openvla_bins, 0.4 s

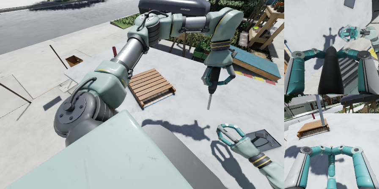R 402 164 495, -34 -56 76, 76 32 57, 0, tips 0 -8 132, 7 4 132, -7 4 133. L 335 -48 447, 15 89 44, 74 19 -65, 28, tips 0 21 133, 19 -13 133, -18 -10 132. Base. Head 50 50. Camera 1354, 0 -63 -77

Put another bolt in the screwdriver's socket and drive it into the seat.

120 125 128 147 141 111 0 128 128 128 128 128 128 128 128 128 141 155 111 120 130 126 23 128 128 128 128 128 128 128 128 128 128 128 128 128 128
